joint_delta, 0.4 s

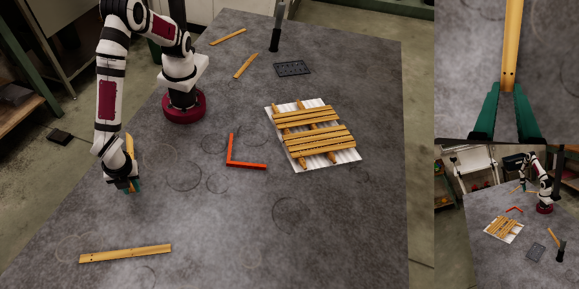R joints 83 43 100 -19 48 -36, 29 -401 42, -8 6 -99, 82 57 -3, 21. Camera 403 -648 745, -23 56 -79, 93 38 0

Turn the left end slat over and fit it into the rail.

R438518498221724755498
